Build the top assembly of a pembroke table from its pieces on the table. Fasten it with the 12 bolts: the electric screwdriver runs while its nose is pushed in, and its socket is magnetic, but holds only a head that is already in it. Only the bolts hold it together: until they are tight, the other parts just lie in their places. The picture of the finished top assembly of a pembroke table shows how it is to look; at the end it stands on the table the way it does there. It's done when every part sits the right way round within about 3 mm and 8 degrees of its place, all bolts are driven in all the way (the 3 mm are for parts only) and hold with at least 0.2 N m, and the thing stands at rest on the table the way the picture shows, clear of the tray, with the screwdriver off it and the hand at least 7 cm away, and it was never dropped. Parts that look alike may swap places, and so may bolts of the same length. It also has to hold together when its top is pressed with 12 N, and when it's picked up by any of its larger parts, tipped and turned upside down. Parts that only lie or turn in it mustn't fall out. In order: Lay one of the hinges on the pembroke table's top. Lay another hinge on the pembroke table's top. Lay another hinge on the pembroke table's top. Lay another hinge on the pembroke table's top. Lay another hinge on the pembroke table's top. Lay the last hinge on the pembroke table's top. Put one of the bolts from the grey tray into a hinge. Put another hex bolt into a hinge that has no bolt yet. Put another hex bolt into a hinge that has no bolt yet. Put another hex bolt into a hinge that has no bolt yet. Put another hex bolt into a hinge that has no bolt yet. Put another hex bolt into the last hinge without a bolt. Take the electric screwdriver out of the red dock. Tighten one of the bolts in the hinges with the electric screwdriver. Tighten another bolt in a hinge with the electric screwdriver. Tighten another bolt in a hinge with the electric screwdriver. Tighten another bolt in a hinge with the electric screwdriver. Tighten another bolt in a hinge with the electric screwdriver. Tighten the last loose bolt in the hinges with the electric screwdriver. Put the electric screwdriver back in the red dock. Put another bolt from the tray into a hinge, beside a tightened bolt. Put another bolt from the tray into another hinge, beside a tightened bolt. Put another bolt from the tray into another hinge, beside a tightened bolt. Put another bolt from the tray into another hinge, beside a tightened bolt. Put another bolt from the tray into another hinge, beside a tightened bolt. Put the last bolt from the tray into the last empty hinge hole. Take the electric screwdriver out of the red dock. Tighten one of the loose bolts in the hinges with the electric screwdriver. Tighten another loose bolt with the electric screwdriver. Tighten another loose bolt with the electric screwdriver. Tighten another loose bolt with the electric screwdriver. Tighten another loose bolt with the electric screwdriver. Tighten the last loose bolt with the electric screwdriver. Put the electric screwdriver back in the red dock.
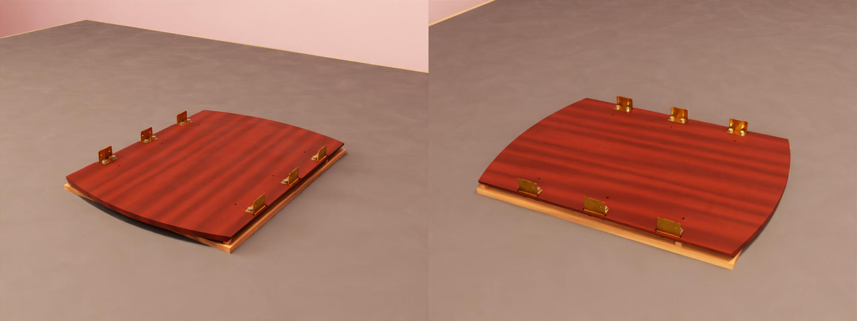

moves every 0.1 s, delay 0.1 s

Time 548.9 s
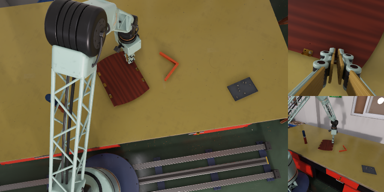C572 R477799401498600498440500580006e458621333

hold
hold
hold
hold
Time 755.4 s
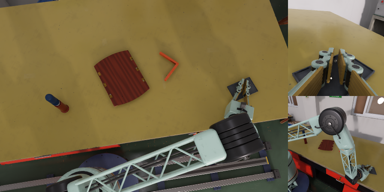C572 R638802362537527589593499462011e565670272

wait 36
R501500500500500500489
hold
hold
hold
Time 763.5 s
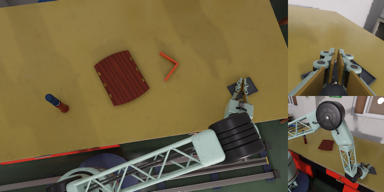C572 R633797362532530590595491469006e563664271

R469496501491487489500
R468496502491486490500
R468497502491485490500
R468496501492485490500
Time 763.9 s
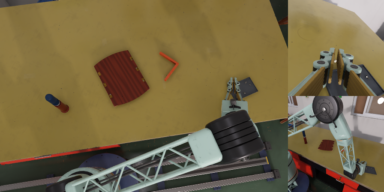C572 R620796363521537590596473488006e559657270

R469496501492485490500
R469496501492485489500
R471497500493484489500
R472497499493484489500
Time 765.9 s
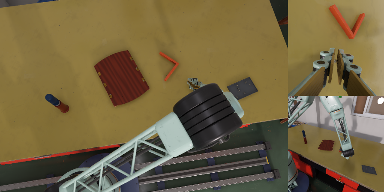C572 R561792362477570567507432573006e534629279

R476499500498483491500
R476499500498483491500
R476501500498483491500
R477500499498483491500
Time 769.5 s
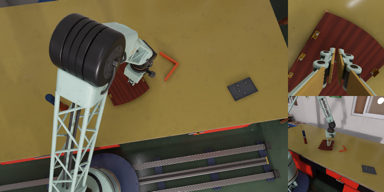C572 R482791364483599504445494417006e470605309

R480500503501481496500
R480500503501481497500
R480501502501482497500
R482501502501484498500
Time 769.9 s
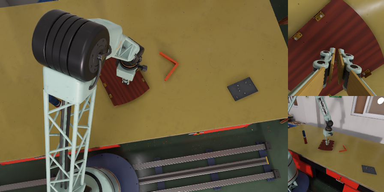C572 R473791366488599501469498405006e462604311

R489500501500491499500
R497500500500497500500
hold
hold
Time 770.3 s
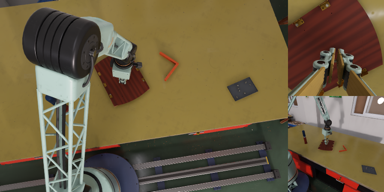C572 R469791366490600500481499402006e458603312

hold
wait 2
R499500500500499499500
R493500501500494498500
R485500502501487497500
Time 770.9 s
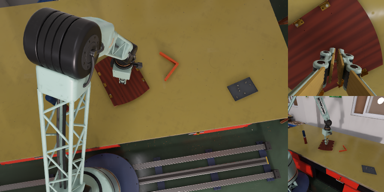C572 R469791366490600500481499402006e458603312

R480500503501482497500
R479500502501481497500
R478500502501481497500
R478501502501481498500
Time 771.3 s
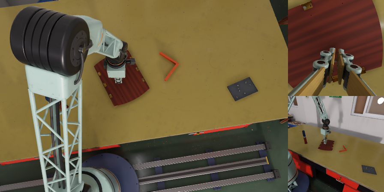C572 R462791367495600500504500400006e451603313

R478501501501481498500
R479501501500482498500
R479501502501483498500
R481502502501484499500
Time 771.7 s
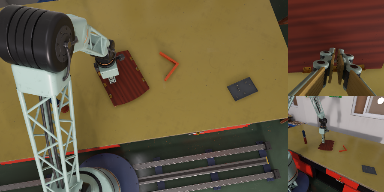C572 R453791367499600500531500405006e443602314

R485503501501488499500
R490505500500492500500
R494509499
R497512499
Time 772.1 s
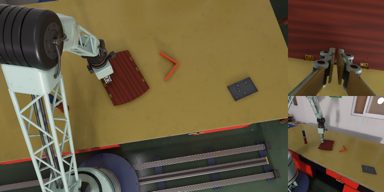C572 R446793368501600501548500412006e438602316

R497510499
R498506499
R499502499
R500501500
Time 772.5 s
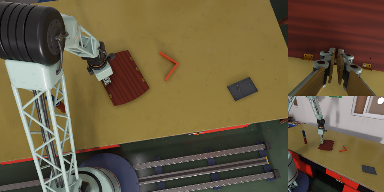C572 R445797368501600500549500413006e438605319

hold
hold
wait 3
R500500500500499499500
hold
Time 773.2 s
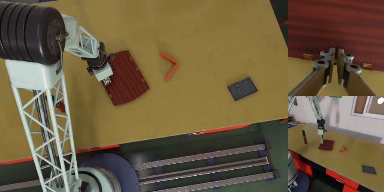C572 R445797368501600501549500413006e438605319

hold
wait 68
R499501499
R498502499
R498502499
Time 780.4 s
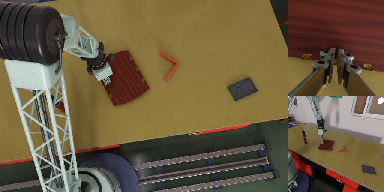C572 R445797368501600501549500413006e437605319

hold
hold
hold
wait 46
R500501500500499500500
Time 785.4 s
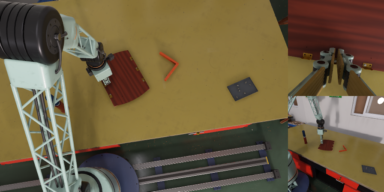C572 R445798367502600501549500413006e437605319

R500502500
R500503500500499500500
R500503500
R500503500
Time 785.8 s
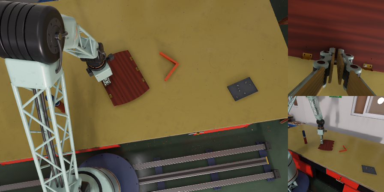C572 R445798367501600501551500414006e437605320

R500503500
hold
R500502500
hold
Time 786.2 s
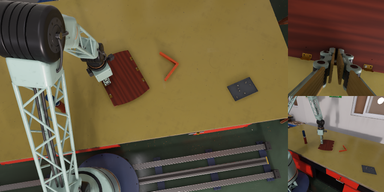C572 R445799367501600501551500414006e437606321

hold
hold
hold
hold
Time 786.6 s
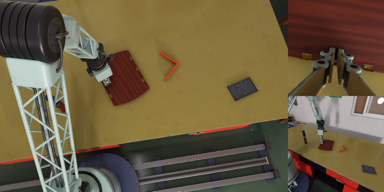C572 R445799367501600501551500414006e437606321

hold
hold
hold
hold
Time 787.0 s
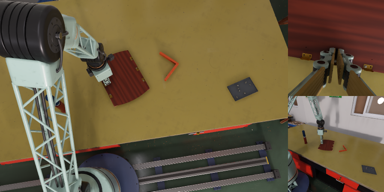C572 R445799367501600501551500414006e437606321

hold
hold
hold
hold
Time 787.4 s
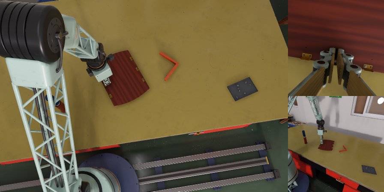C572 R445799367502600501551500414006e437606321

hold
hold
hold
hold
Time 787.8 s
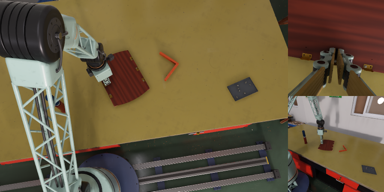C572 R445799367502600501551500414006e437606321

hold
hold
hold
hold
